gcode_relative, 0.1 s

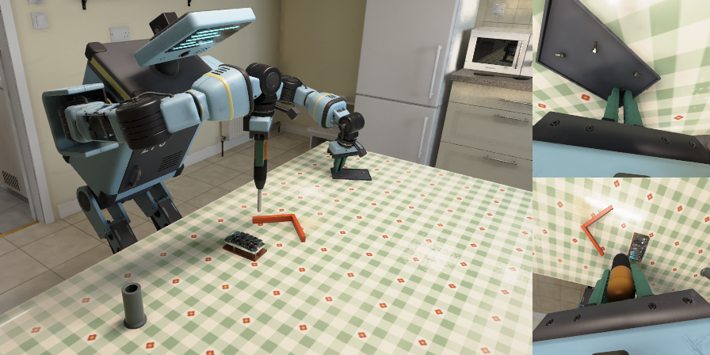R 492 -19 1008, 0 0 -100, 50 -87 0, 34. L 450 550 777, -23 14 -96, -50 -86 0, 9. Base. Camera 1109 -866 1429, -52 74 -41, 81 59 3

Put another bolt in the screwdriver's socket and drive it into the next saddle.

T1 G91 G1 X0.0 Y0.0 Z0.0 A0.0 B0.0 C0.0 S0.0
T2 G91 G1 X0.0 Y0.0 Z0.0 A0.0 B0.0 C0.0 S0.5
